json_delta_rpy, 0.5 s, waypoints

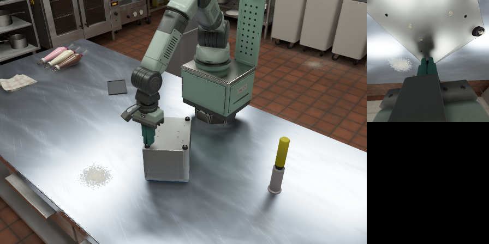R 503 86 173, 5 1 -100, -16 99 0, 6. Camera 1136 790 892, -62 -54 -57, -66 75 0

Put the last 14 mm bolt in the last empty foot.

{"arm": {"position": {"x": 0.3, "y": 5.3, "z": -1.4}, "rotation": {"roll": -0.3, "pitch": 0.2, "yaw": -29.6}, "grip": 0.00}}
